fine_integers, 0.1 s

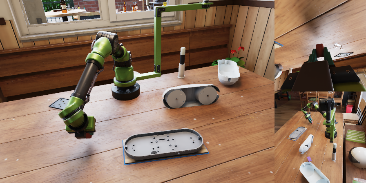R 344 -245 58, -57 11 -82, -24 -97 3, 25. Camera 967 -203 556, -84 24 -49, 30 95 -5
34410,-24536,5810,-29293,3758,9358,2531

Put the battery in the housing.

34502,-21096,7642,-30507,5938,8923,2064
